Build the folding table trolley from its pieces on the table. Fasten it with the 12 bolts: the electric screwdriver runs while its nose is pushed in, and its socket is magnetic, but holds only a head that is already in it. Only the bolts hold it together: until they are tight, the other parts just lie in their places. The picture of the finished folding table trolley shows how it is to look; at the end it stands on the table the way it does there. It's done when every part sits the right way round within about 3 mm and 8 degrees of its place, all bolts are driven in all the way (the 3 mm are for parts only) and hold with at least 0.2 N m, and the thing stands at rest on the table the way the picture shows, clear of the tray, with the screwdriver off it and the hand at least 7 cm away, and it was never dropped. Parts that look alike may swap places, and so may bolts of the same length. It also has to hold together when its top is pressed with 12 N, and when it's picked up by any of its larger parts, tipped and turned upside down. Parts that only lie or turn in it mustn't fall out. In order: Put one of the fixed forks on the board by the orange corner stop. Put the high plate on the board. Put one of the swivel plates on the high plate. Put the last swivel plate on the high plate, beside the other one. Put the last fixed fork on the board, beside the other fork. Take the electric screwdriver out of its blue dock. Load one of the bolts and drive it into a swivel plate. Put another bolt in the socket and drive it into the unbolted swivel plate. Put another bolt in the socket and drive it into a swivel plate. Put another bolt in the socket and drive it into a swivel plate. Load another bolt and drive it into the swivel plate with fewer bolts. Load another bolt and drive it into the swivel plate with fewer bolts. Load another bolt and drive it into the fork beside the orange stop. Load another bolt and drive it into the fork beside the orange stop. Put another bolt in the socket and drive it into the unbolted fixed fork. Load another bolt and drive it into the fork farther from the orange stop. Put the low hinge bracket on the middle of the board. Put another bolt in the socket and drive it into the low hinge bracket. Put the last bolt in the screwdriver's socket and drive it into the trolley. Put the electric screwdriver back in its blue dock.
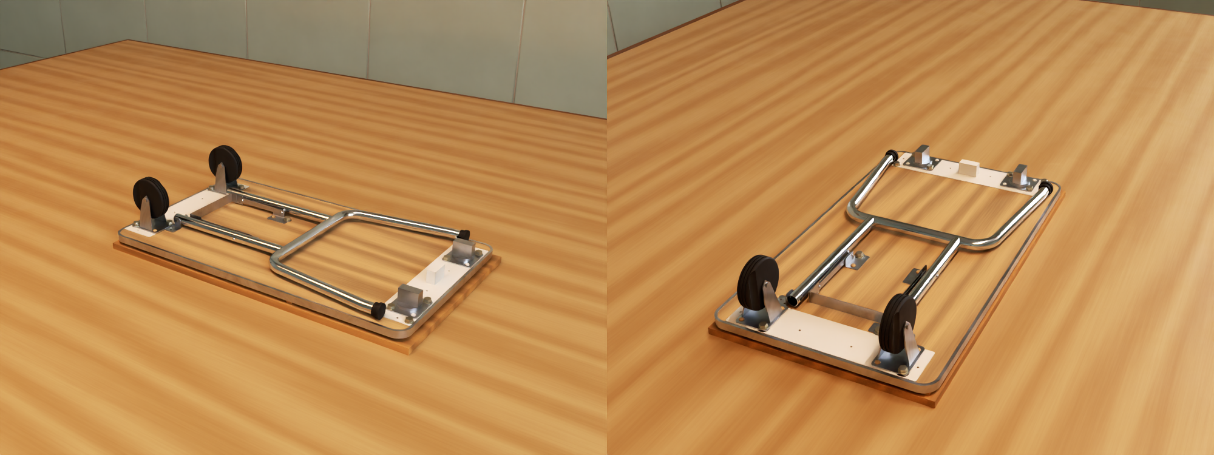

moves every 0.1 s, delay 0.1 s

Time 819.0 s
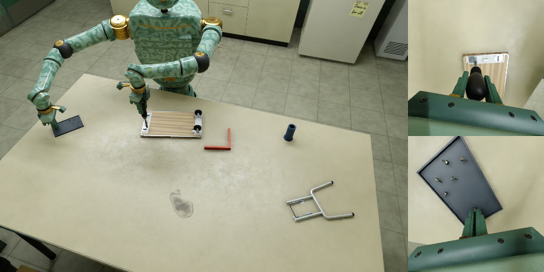C550 R314776494501600500519500402003e328701563 L433741494500600500530500596034e502688517

hold
R500500501500500500508
hold
hold
hold
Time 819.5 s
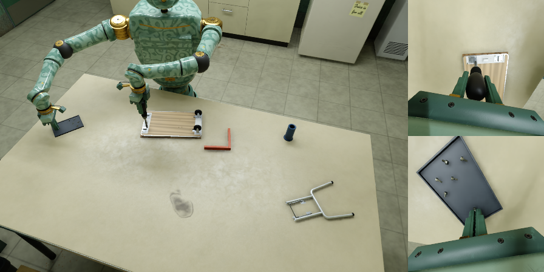C550 R314776494501600500519500402002e328701563 L433741494500600500530500596034e502688517

hold
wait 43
R500498500
R500495500
R503490501 L500500500
R507486503499500499500 L500501501
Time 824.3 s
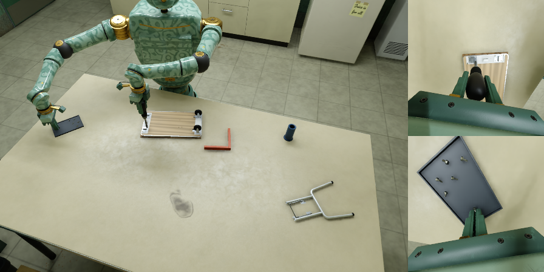C550 R314775494501600500519500402002e328700563 L433741494500600500530500596034e502688517

R516484504499502497500 L500502501
R528484505499503494500 L500503500
R537486506499504492500 L500504500
R544489508498504491500 L500504500
R549491509498505490500 L500504501
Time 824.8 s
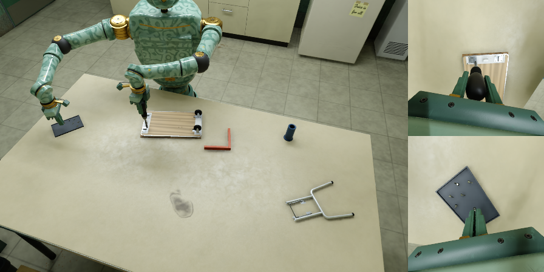C550 R325767496507600498515497401002e325697568 L433741494500600500530500596034e502688517

R550493509498505490500 L500505501
R550493509498505489500
R550492510498505489500
R549492512499505489500 L500504501
R549493513499505489500 L500505500
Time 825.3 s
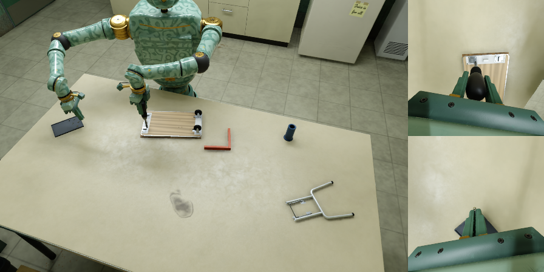C550 R351763502524597492504491401002e323697575 L433742494500600500530500596034e502688517

R550494512499504489500 L500505500
R550494509498504489500
R551496509499505489500
R552497510499505489500e501502497 L500505501
R552497510499505489500
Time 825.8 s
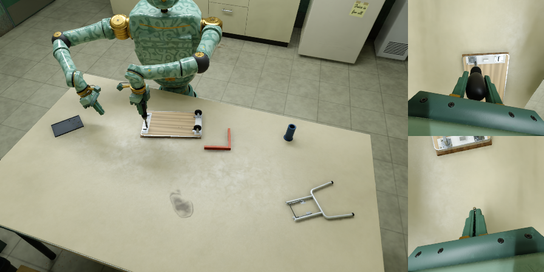C550 R378760508541590488494489401002e322698577 L433742494500600500530500596034e502689517

R552496510499505488500 L500505500
R551497509500504488500
R549499508500504489500
R547500509500504489500
R548499511500504488500 L499505500
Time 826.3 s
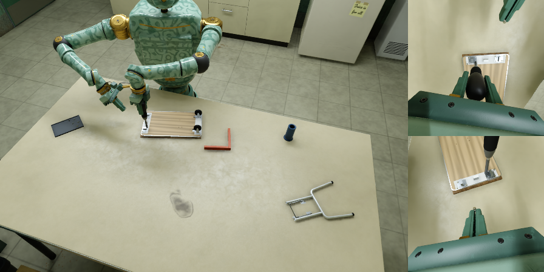C550 R405759513556581483483491402002e324702573 L433742494500600500530500596034e502689517

R549499511500504488500
R549501511500504489500
R550503510500504489500e515523482
R551503509500504489500
R548505507500503489500
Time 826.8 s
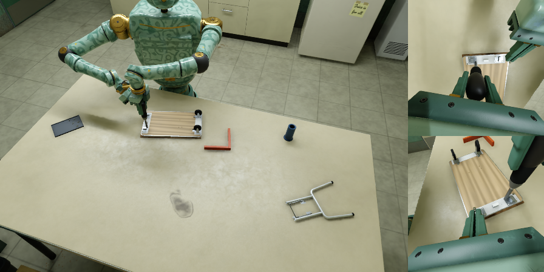C550 R431760519570568479474496403002e330712565 L433742494500600500530500596034e501689517

R543508505500503491500
R536512503500502493500
R527515500500502495500
R519517499
R511517498
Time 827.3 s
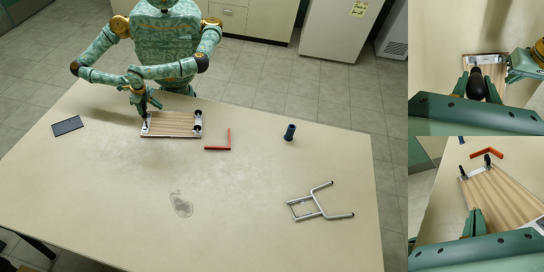C550 R452765522578557476470500405002e342728559 L433742494500600500530500596034e502689517

R505513499500500500500
R502509499
R500505499 L500503500
R500504499
R500502500
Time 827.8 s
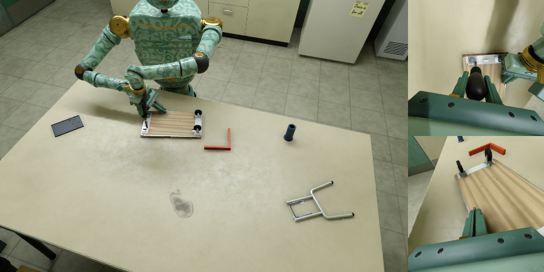C550 R455771521579556475470501405002e345733559 L433742494500600500530500596034e502689517

L500504500
L500504500
hold
hold
hold
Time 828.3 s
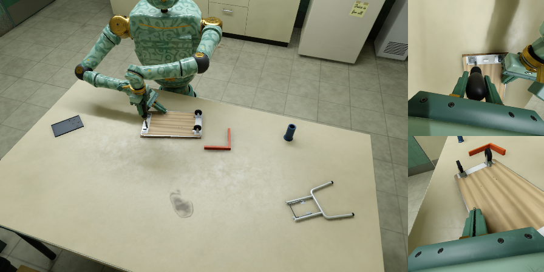C550 R455771521579556475470500405002e345733559 L433742494500600500529500596034e502689517

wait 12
L500502500
L500500500
L500498500
L500494499
L501489499
L504482499500498502500
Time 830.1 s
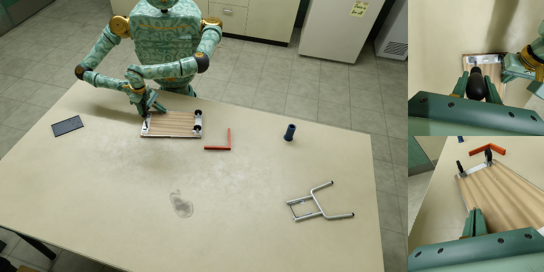C550 R455771521579556475470501405002e345733559 L433742494500600500530500596034e502688517

L509479500501496504500
L517483502503495507500
L524486501505493509500
L529488501506491511500
L530490502506489512500
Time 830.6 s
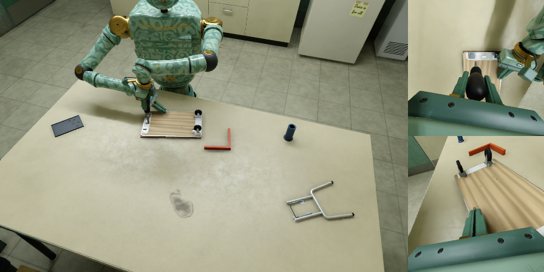C550 R455771521579556475470501405002e345733559 L440733494490599503522499598034e514685516

L531491501507489513500
L531491500508489513500
L530491501508490512500
L530490502509490512500
R500501500 L530490501510490512500
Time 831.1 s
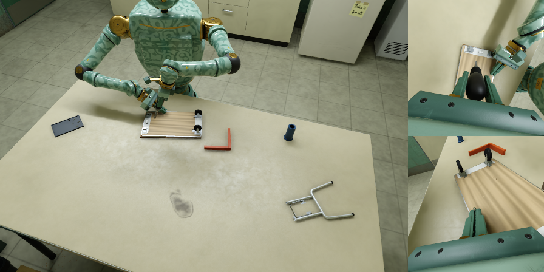C550 R455771521579556475470501405002e345733559 L456728494465593511503490599034e540690518

R500499500 L531490501510490512500
R500494499 L528491501509491511500
R499488497 L523491501508493510500
R497484491500500501500e498487489 L517493501506495507500
R496482485501500502500 L512496500504496504500
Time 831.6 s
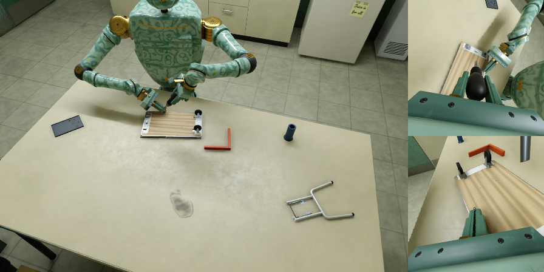C550 R455769520579557475470501405002e345732559 L471723495444581517490473596034e559696527

R495481478501500503500 L506498499
R494480472501500504500 L502498500
R494482471501500504500 L500499501500500501500
R495485476501500503500
R497489483500500502500
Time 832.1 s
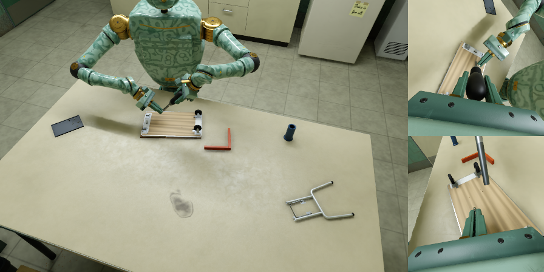C550 R452759508575562476470501405002e345722549 L474722495440578518488469594034e562696529

R498493488500500502500
R498497493
R499499498
hold
hold
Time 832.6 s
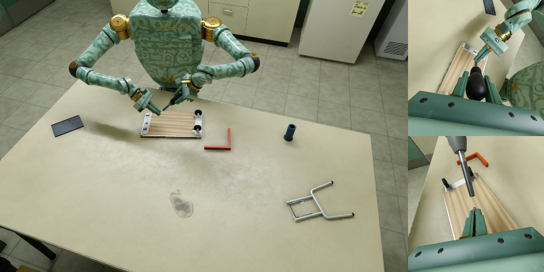C550 R451756502574564477470500405002e347719546 L474722495440578518488469594034e562697529

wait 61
L500500501
L497502502
L495505504
L493508505
L493509505
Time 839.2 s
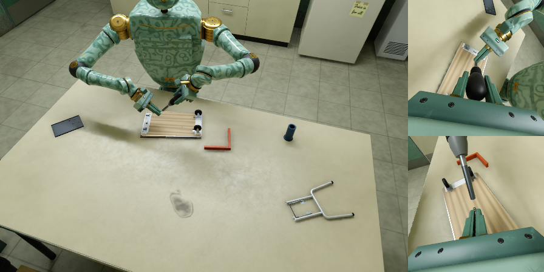C550 R451756502574564477470500405002e346719546 L473723495440578518488469594034e562698529

L494507503
R500498501 L497505502
L499503502
L499503502
R500498500500500499508 L497504502
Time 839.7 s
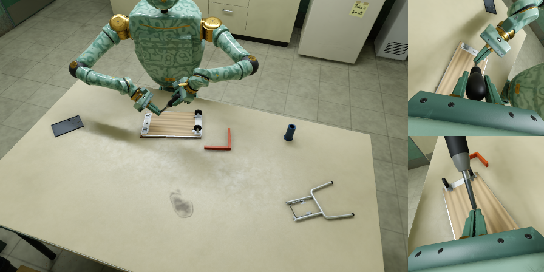C550 R451756502573564477470501405003e346719546 L471727496440578518488469594034e561700529

L496504502
R501498500 L496504502
L496504503
L496504503
L496504503
